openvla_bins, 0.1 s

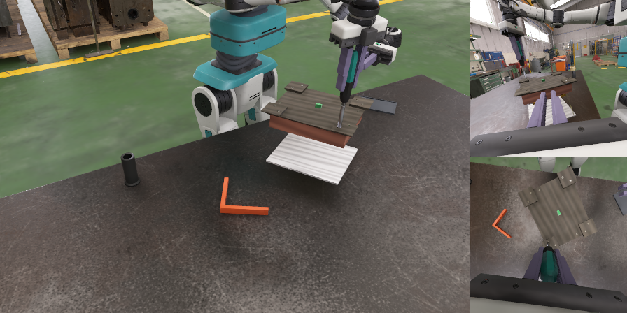R 285 -187 1057, -3 77 64, 89 -27 36, 27. L 394 -291 1371, -69 53 -49, -72 -41 56, 13. Base. Camera 802, 0 -81 -59

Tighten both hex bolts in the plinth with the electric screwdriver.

127 128 128 128 149 143 0 128 128 128 128 128 128 25 128 128 128
